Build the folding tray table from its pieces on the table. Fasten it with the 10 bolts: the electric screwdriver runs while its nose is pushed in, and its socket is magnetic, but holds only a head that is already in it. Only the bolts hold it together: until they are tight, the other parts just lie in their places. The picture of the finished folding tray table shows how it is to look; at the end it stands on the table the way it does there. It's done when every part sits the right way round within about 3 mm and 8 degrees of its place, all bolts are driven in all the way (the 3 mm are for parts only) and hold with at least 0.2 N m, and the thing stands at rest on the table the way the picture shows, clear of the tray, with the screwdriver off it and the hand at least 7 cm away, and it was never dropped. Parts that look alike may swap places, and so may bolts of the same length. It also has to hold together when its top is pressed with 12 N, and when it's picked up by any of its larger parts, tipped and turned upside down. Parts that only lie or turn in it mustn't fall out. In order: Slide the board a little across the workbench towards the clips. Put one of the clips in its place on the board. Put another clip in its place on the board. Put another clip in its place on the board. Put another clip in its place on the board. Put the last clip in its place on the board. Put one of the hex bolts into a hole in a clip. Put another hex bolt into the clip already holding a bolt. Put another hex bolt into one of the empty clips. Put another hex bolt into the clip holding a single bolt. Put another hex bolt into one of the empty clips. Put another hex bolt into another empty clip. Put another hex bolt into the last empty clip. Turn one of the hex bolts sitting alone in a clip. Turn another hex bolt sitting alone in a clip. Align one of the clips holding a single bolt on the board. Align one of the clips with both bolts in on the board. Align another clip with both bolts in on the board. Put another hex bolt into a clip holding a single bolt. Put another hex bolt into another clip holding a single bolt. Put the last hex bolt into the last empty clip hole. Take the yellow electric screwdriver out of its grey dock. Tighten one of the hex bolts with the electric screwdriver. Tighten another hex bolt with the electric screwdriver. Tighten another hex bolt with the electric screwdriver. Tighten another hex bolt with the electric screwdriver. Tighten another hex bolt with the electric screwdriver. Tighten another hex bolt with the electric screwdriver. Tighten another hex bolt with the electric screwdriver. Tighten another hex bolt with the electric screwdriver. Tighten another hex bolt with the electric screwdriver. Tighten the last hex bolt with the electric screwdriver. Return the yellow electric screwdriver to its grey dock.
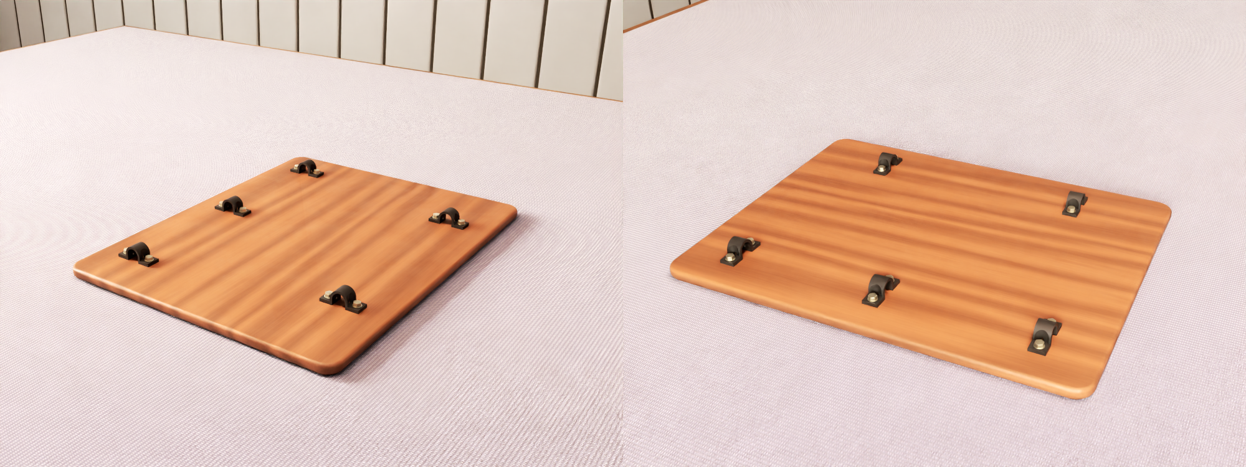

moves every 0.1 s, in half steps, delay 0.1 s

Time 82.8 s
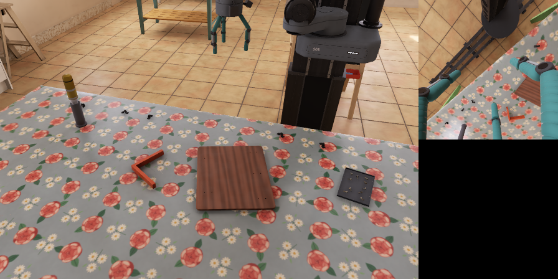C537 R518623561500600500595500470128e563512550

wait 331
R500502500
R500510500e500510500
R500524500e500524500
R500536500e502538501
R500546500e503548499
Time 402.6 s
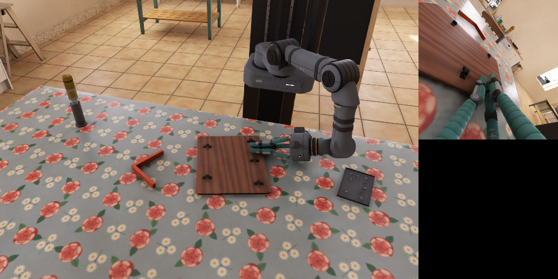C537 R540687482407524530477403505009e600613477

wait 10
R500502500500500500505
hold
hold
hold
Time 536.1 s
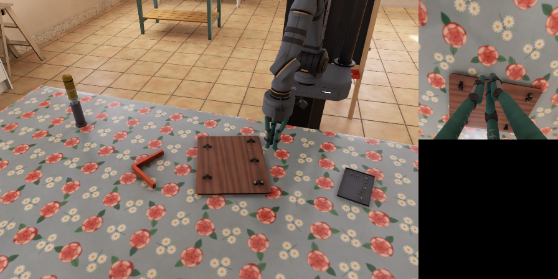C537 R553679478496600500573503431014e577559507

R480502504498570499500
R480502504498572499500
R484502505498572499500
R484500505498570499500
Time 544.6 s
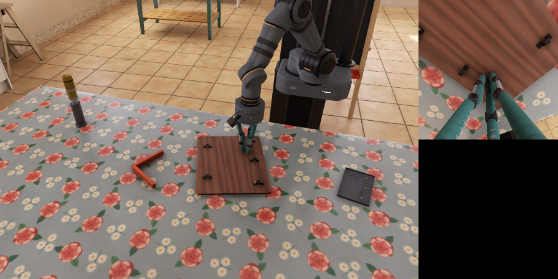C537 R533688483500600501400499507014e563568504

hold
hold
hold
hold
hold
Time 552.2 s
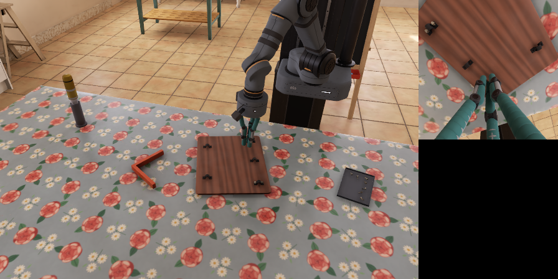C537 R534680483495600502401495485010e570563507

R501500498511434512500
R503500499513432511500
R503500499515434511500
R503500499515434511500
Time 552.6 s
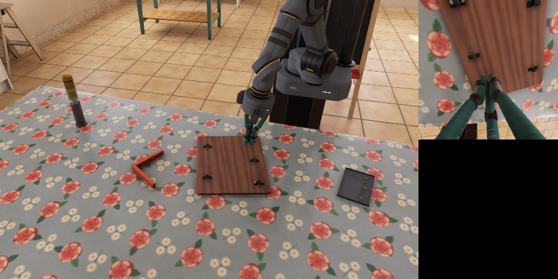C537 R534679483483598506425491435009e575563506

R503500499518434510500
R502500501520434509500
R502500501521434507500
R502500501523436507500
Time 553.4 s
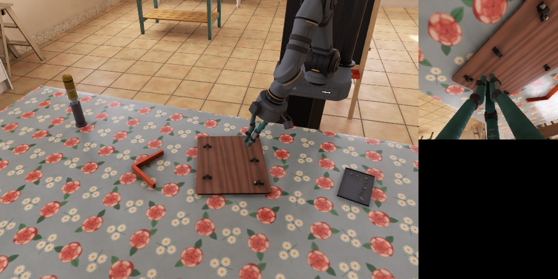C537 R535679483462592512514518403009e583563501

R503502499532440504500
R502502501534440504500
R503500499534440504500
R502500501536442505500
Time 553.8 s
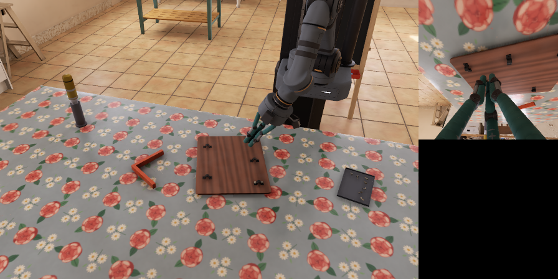C537 R536680483454588515549539422009e586564497

R502500501539442504500
R503500499539444502500
R504500499541446502500
R504500499544446501500
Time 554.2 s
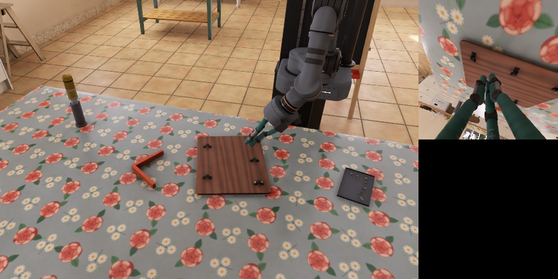C537 R536680482445582518573557463009e588567493

R504500499544446501500
R503500499544448501500
R504502499546448500500
R504502499549450499500
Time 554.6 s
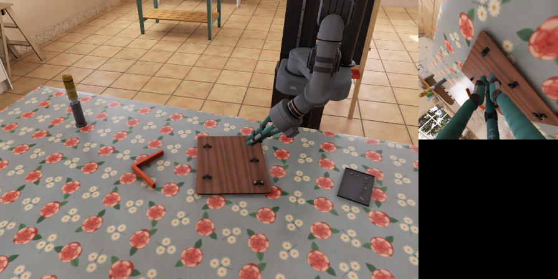C537 R537680482435574520576561521009e591570487

R502502501551452499500
R502500501551454499500
R502500501552454500500
R504500499553456498500
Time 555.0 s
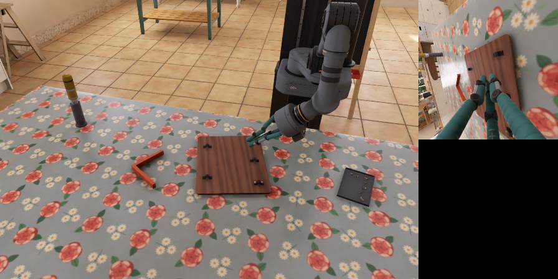C537 R538680482429567522563546562009e594574481

R504502499555458498500
R503502499556458497500
R503502499558460497500
R502500501558462497500
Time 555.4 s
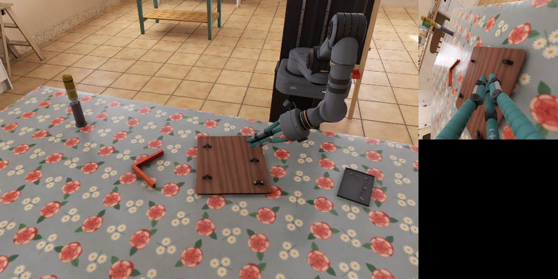C537 R539680482422558524538513591009e598580475

R502500501560462496500
R500500500560464496500
R502502501560466496500
R504502501563468495500
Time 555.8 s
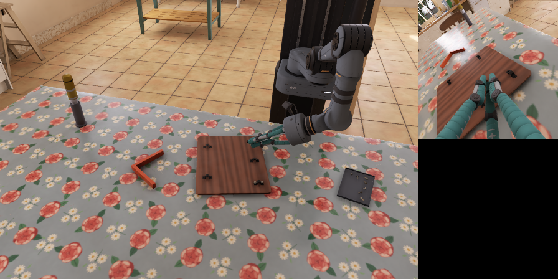C537 R539680482416548526512470595009e601587470

R504500501563470495500
R502500501563472495500
R502502501564474495500
R502502501564474495500
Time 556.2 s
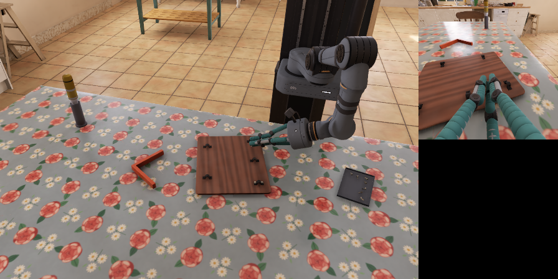C537 R539680482412538528492430571009e605594466

R502502501564476495500
R502504501563480495500
R503506499554484494500
R503510499545486495500
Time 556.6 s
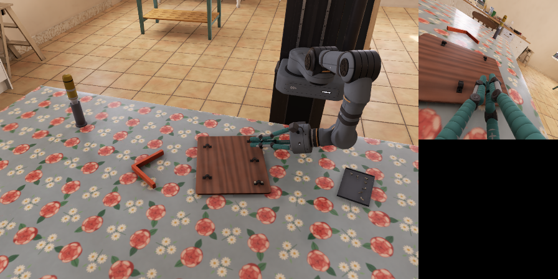C537 R540681482408528529480406528009e608603463

R502514501532490498500
R502518501520494498500
R500520500
R499516502
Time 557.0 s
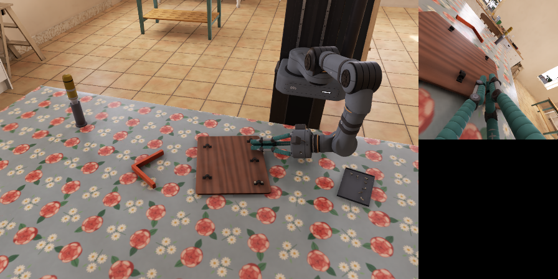C537 R540685482407523529478403506009e609609461

hold
R500504500
hold
R500500500
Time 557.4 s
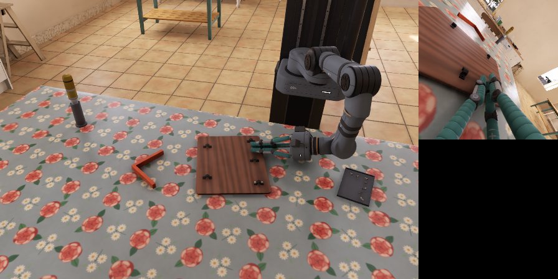C537 R540686482407523529478403507009e609610461

hold
hold
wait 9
R500502500
R500506500
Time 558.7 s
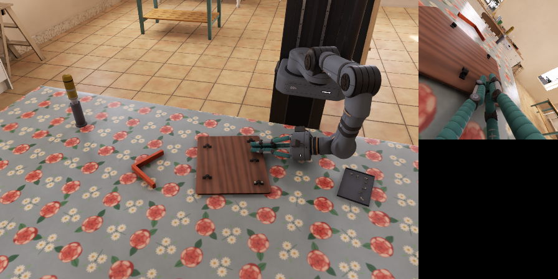C537 R540687482407524529477403507009e609610461

R500508500
R500504500
hold
hold
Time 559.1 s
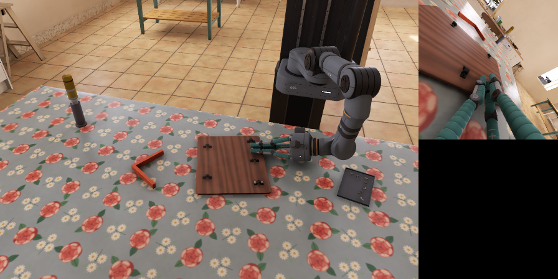C537 R540687482407523529478403507010e609611461

hold
hold
hold
hold
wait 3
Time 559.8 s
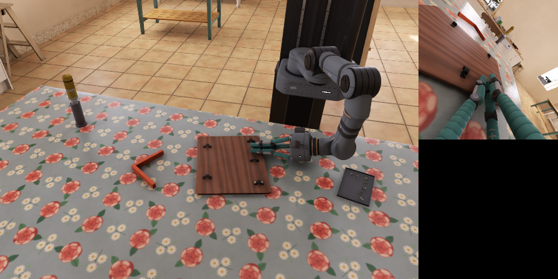C537 R540687482407523529478403507010e609611461

R500502500500500500505
hold
hold
hold
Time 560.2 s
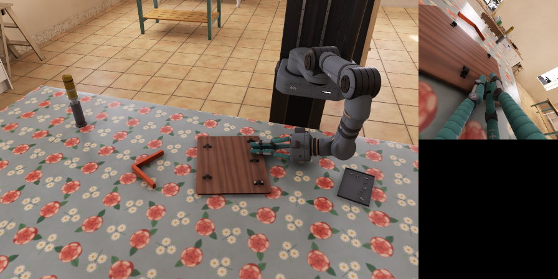C537 R540687482407523529478403507014e609611461

hold
hold
hold
hold
hold
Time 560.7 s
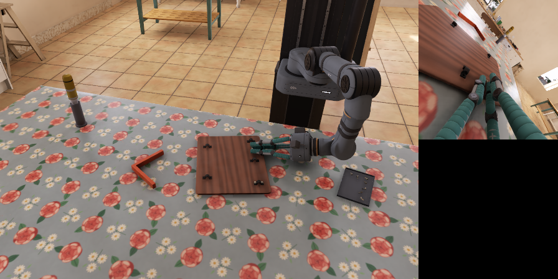C537 R540687482407523529478403507014e609611461

hold
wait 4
R500500500
R501492498
R503482499
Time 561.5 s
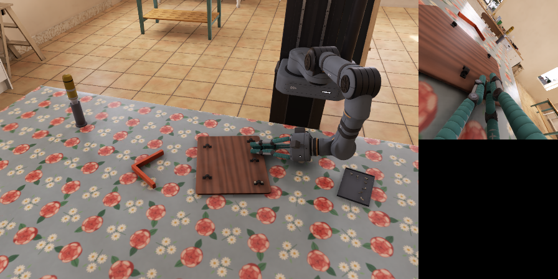C537 R540686482407523529478403507015e609610461

R507470498
R512462495
R512466495
R507478498
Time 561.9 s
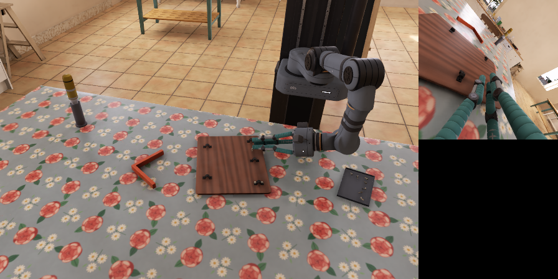C537 R542680481407524529477403507015e611603463

R503488499
hold
hold
hold
hold
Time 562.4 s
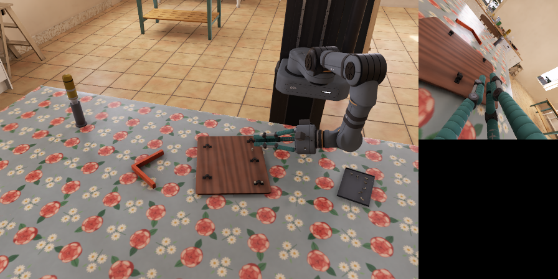C537 R543678481407523529478403507015e611602463

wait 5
R503500499
R505500497 B500498500
R508500496 B500496500
R509500497 B500494500
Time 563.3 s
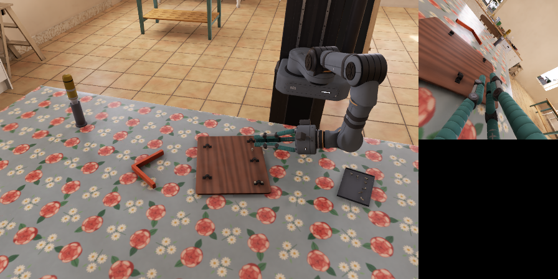C537 R543678481407523529478403507015e611602464

R511500497 B500493500
R516500495 B500492500
R519500493 B500490500
R521500494 B500489500
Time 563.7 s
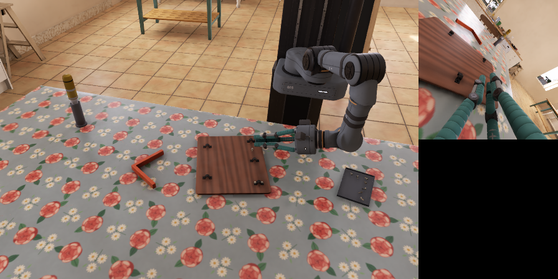C537 R543678481407523529478403507015e611602465

R521500494 B500488500
R524500491 B500486500
R528500490 B500485500
R528500492 B500485500
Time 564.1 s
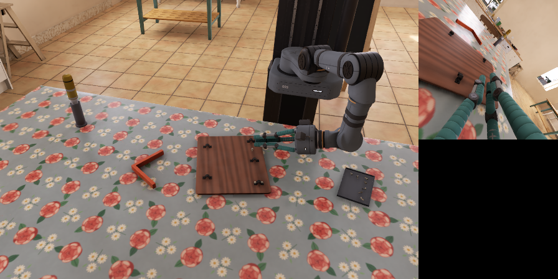C537 R543678481407523529478403507015e610602467

R528500490 B500484500
R530500491 B500484501
R530502491 B500484501
R530500491 B500484500
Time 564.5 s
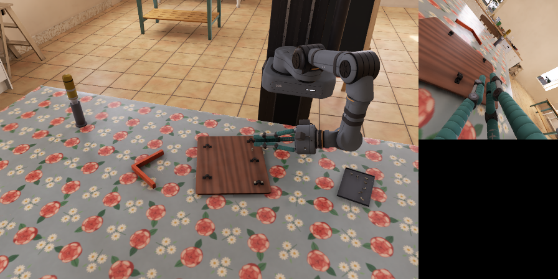C537 R543678481407523529478403507015e609603470

R530500491 B500483500
R528500492 B500484500
R528500490 B500485500
R526500489 B500486500
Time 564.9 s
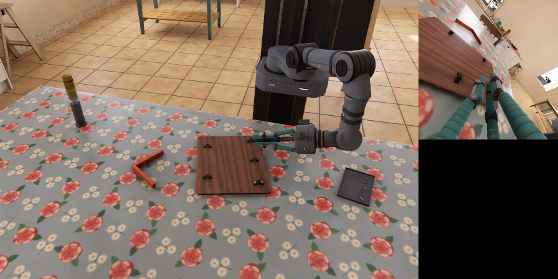C537 R543678481407523529478403507015e607604474

R526500491 B500486500
R523500495 B500487500
R521500494 B500488500
R519500493 B500490500
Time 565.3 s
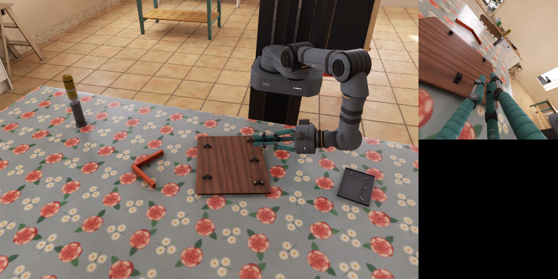C537 R542678482407523529478403507015e605604476

R514500494 B500492500
R512500495 B500493500
R509500497 B500494500
R507500498
